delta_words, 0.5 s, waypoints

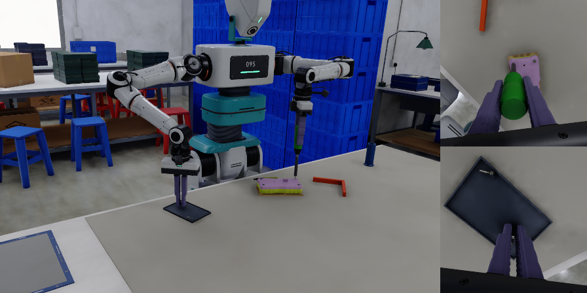R -126 619 1250, 0 100 0, -99 0 12, 8. L 324 433 1449, 0 100 0, 6 0 -100, 32. Base. Camera 1401, 1 31 95, 100 -3 0

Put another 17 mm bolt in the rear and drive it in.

R down 6 tipaway 0 close 3 L up 1 close 32 B500500500
